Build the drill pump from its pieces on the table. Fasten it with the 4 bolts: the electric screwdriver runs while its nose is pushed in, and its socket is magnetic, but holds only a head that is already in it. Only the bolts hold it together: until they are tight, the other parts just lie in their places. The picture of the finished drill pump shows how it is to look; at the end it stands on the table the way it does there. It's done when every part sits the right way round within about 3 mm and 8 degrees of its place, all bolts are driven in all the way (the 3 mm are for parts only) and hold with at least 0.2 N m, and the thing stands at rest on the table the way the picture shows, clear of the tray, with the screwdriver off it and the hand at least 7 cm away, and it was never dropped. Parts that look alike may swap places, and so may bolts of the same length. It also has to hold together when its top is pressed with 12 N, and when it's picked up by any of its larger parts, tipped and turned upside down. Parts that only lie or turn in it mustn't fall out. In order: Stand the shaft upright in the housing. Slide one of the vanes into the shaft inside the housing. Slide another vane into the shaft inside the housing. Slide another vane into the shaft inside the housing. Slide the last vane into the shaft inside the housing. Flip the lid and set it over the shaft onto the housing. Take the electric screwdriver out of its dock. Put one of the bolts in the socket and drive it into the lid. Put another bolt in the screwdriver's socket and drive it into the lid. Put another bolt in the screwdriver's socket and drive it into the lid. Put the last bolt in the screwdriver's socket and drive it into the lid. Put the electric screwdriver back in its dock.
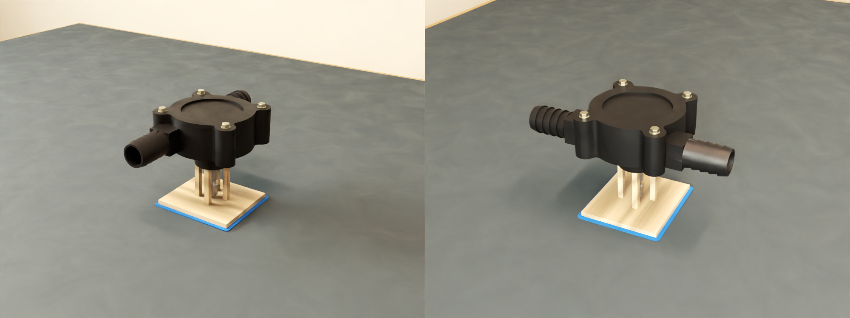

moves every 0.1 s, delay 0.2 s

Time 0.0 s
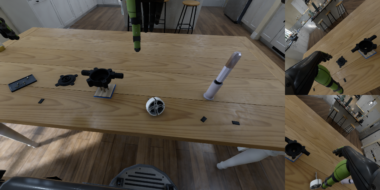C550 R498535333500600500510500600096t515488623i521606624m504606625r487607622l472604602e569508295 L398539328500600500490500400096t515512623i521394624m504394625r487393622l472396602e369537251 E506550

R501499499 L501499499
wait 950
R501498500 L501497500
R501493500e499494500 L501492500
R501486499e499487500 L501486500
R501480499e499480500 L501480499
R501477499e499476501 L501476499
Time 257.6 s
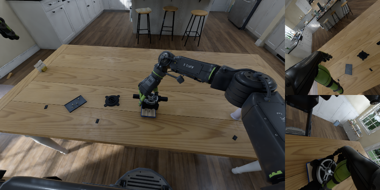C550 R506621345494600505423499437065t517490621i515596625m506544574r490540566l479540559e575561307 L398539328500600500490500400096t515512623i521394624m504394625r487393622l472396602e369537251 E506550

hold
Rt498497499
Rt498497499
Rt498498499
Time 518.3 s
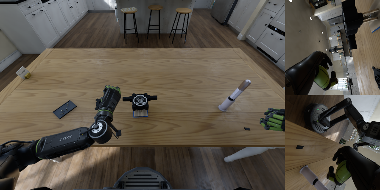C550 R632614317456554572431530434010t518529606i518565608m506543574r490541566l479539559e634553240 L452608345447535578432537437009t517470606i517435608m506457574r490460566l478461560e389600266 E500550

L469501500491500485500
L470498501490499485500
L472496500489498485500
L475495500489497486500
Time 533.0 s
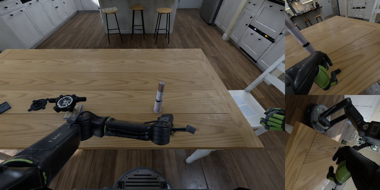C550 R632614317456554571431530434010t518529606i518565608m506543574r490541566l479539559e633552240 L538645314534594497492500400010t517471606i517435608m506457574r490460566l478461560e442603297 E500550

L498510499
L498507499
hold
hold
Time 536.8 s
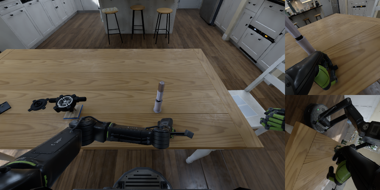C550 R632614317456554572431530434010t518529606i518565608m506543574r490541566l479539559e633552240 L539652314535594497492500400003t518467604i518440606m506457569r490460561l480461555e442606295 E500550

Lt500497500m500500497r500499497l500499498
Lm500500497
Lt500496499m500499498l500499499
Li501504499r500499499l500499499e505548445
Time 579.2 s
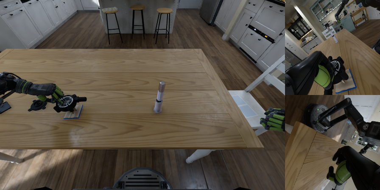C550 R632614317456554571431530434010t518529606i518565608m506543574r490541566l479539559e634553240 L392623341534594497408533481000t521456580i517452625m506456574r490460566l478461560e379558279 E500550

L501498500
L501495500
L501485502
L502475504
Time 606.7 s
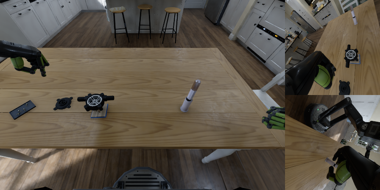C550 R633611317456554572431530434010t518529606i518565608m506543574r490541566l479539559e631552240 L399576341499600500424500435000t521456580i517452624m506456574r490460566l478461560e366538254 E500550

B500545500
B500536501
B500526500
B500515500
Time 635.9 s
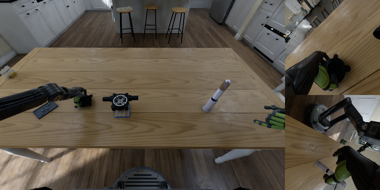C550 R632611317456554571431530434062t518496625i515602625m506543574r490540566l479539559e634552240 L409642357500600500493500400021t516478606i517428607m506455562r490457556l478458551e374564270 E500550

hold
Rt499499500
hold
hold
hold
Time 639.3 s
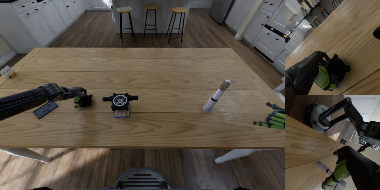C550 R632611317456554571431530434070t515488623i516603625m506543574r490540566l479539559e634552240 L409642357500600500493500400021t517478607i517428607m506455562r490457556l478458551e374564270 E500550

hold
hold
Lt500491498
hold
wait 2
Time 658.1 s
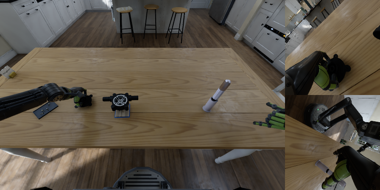C550 R632611317456554571431530434070t515488623i516603625m506543574r490540566l479539559e634552240 L409641357500600499494499400022t517478607i517428607m506455562r490457556l478458551e374564270 E500550

L510464503493491493500
R499494499502498499500 L517459504492489491500
R497487499505496498500 L522458504491489490500
R492482499509494497500 L525457503491489489500e507487515
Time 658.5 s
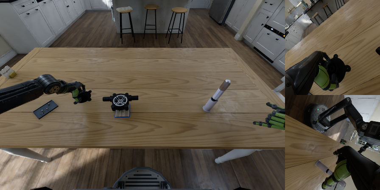C550 R632611317456554571431530434070t515488623i516603625m506543574r490540566l479539559e634552239 L413629358510599492504492400021t517478607i517428607m506455562r490457556l478458551e375560272 E500550

R488479499512493497500 L524459503491489489500
R483479500514491496500 L527460503490488490500
R478481502515490495500 L532461503490489490500
R476484503515490495500 L533464503490489490500
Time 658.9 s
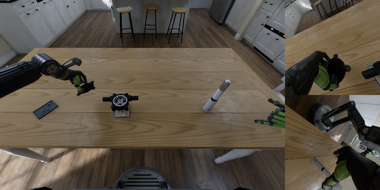C550 R628604317451545574439543433070t515488623i516603625m506543574r490540566l479539559e634547235 L424611360528594482519477405021t517478607i517428607m506455562r490457556l478458551e378555279 E500550

R476486503515490495500 L533467503489489489500
R477488503515491494500 L533468503489490490500e517487521
R477488503515491494500e498492491 L533468503489490490500
R477488502515491494500 L534468503489490490500e521487521
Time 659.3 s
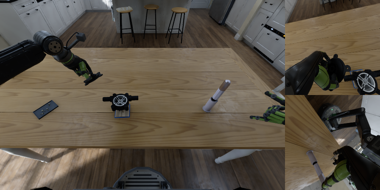C550 R618597319442533575453562437070t515488623i516603625m506543574r490540566l479539559e633542230 L440596361546585474529458414021t517478607i517428607m506455562r490457556l478458551e385551288 E500550

R478490502515490494500e498499493 L534473501488491491500
R479489503516490494500 L535470499488491491500
R478493505515491494500 L536472497487491491500
R477496506515491494500 L537477496486491492500
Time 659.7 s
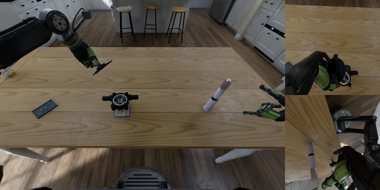C550 R608591320434521572468579448070t515488623i516603625m506543574r490540566l479539559e632539227 L456581362561573468534440427021t517478607i517428607m506455562r490457556l478458551e394544296 E500550

R476495505515490494500 L538479496486491492500
R476495504515490494500 L537481496486491493500
R476495504515490493500 L537481496486491493500
R476497505515491493500 L537484497486492494500
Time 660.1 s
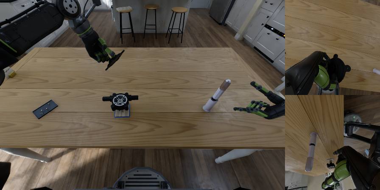C550 R598589323426512566482592464070t515488623i516603625m506543574r490540566l479539559e632540226 L473571360574557464534423447021t517478607i517428607m506455562r490457556l478458551e404542303 E500550

R476498506515490494500 L537487497485492494500
R476499506514490494500 L537489496485492495500
R475499506514490494500 L536492493485492495500e525497509
R474499506515490494500 L535495490484491496500
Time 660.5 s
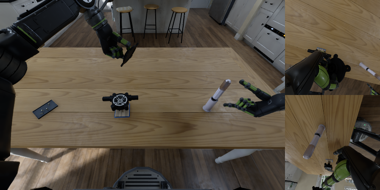C550 R587588325417505556495599484070t515488623i516603625m506543574r490540566l479539559e633542228 L490564359583542463532410470021t517478607i517428607m506455562r490457556l478458551e416541309 E500550

R475499505515490494500 L533499489485491496500
R475499506514489494500 L534503488485492496500
R476501507514489495500 L533508488484491497500
R477502508514489495500 L532512487485491497500
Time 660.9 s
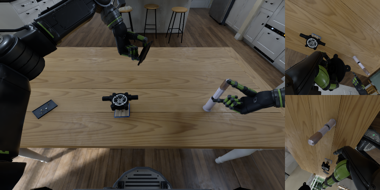C550 R576588327410502543505600506070t515488623i516603625m506543574r490540566l479539559e633546232 L506562356590528466529404496021t517478607i517428607m506455562r490457556l478458551e425542312 E500550

R476504509514489496500 L531514485485491497500
R474505510514489496500 L529518484485490497500
R473508510514489496500 L528522484485490498500
R472509510515488497500e497516525 L526527482486490497500e503519501
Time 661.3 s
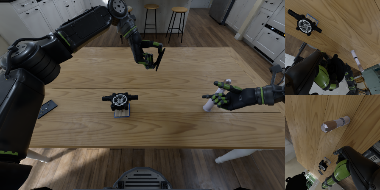C550 R566589331404500527508596528070t515488623i516603625m506543574r490540566l479539559e634552240 L521567351595517474524405522021t517478607i517428607m506455562r490457556l478458551e429549314 E500550

R472510510514488498500 L522531481486489497500
R471510509513489499500 L514536480487489497500
R469511507512489499500 L508543478487489496500
R470508503509492499500 L495538480488489496500
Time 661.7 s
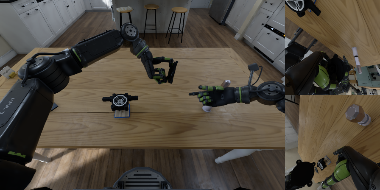C550 R554595335400500509505587549070t515488623i516603625m506543574r490540566l479539559e632562251 L532581344599509486514412545021t517478607i517428607m506455562r490457556l478458551e428560313 E500550

R471503499e495508515 L481531484490491497500
R475500498501499500500 L476519489494494498500
R478498499 L478508494496497498500
R486499500 L486501498
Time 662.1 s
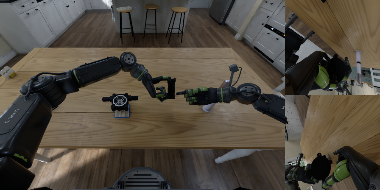C550 R541598336400500499500581558070t515488623i516603625m506543574r490540566l479539559e629567258 L529597337600503500502420560021t517478607i517428607m506455562r490457556l478458551e418571308 E500550

R494499500
hold
hold
hold
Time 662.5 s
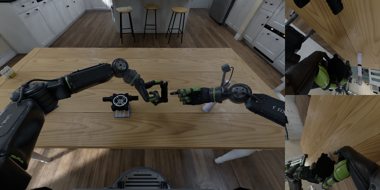C550 R537599336400500499499581558070t515488623i516603625m506543574r490540566l479539559e629568260 L525598336600502502500422562021t517478607i517428607m506455562r490457556l478458551e415573306 E500550

R499498499
L498499500500499500500
hold
hold
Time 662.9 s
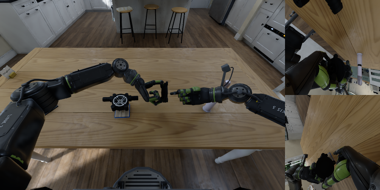C550 R537598336400500499499581558070t515488623i516603625m506543574r490540566l479539559e629568260 L524598336600502502500422562021t517478607i517428607m506455562r490457556l478458551e415572306 E500550

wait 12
Lt500491498
hold
hold
Lt500491497
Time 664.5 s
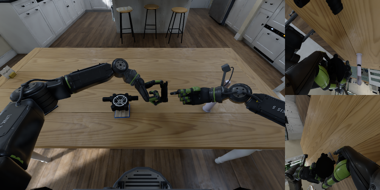C550 R537598336400500499499581558070t515488623i516603625m506543574r490540566l479539559e629568260 L524598336600502503500422563021t516478607i517428607m506455562r490457556l478458551e415572306 E500550

hold
hold
hold
Lt501491498
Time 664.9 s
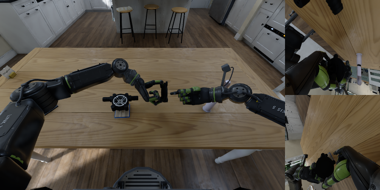C550 R537598336400500499499581558070t515488623i516603625m506543574r490540566l479539559e629568260 L524598336600502503500422563021t516478606i517428607m506455562r490457556l478458551e415572306 E500550

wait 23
Lt502491498
hold
hold
hold
hold
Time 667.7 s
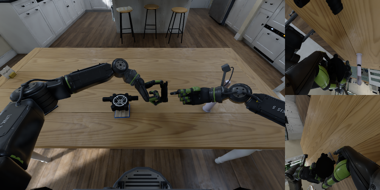C550 R537598336400500499499581558070t515488623i516603625m506543574r490540566l479539559e629568260 L524598336600502503500422563021t517478607i517428607m506455562r490457556l478458551e415572306 E500550

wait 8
Lt500491498
hold
hold
hold
Lt501491497
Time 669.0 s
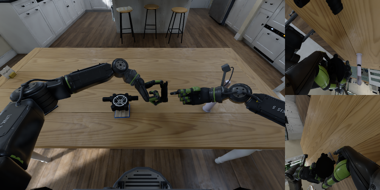C550 R537598336400500499499581558070t515488623i516603625m506543574r490540566l479539559e629568260 L524598336600502503500422562021t517478607i517428607m506455562r490457556l478458551e415572306 E500550

hold
hold
hold
hold
hold
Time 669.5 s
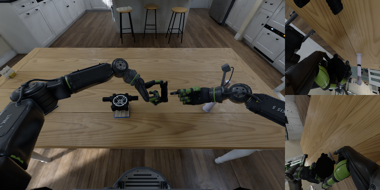C550 R537598336400500499499581558070t515488623i516603625m506543574r490540566l479539559e629568260 L524598336600502503500422563021t517478606i517428607m506455562r490457556l478458551e415572306 E500550

Lt500491498
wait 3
R498499499
R492500500501500500500
R485500501501500501500
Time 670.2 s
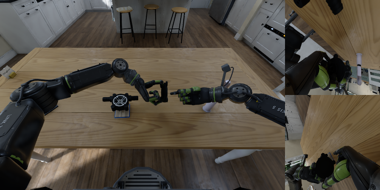C550 R537598336400500499499581558070t515488623i516603625m506543574r490540566l479539559e629568260 L524598336600502503500422562021t516478607i517428607m506455562r490457556l478458551e415572306 E500550

R481499501
R481498500
R484498499
R488498499501500500500
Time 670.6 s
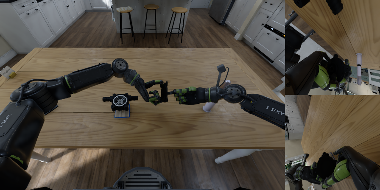C550 R531599337400499499499581559070t515488623i516603625m506543574r490540566l479539559e627570264 L524598336600502503500422563021t516478607i517428607m506455562r490457556l478458551e415572306 E500550

R490498499
R491499498
R494499498
R497499499
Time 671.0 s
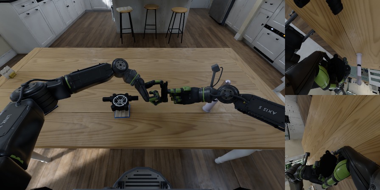C550 R526598337400499499498580560070t515488623i516603625m506543574r490540566l479539559e626571266 L524598336600502503500422562021t516478607i517428607m506455562r490457556l478458551e415572306 E500550

hold
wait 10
Rt500504501i499495501
hold
Ri500498500
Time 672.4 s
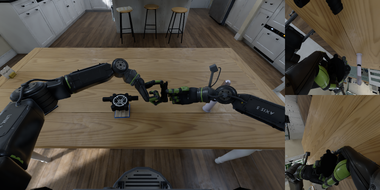C550 R525598337400499499498580560070t515488623i516603625m506543574r490540566l479539559e625571267 L524598336600502503500422563021t516478607i517428607m506455562r490457556l478458551e415572306 E500550

Rt500506500i500503499 L499499499t502491498
Rt500506500
Rt500506500
Rt500504501i500495501m500500499
